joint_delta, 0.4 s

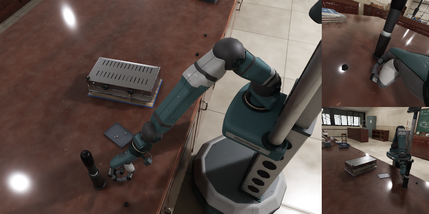R joints -60 39 99 -1 39, 360 589 10, -22 38 -90, 86 50 0, 0, tips 18 40 106, 19 53 108, 7 44 66. Torso joints 460. Base. Camera 13 847 944, 34 -53 -78, -84 -53 -1

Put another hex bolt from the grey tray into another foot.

R480525488478527500t501503498i501497498m500500501 B500500500
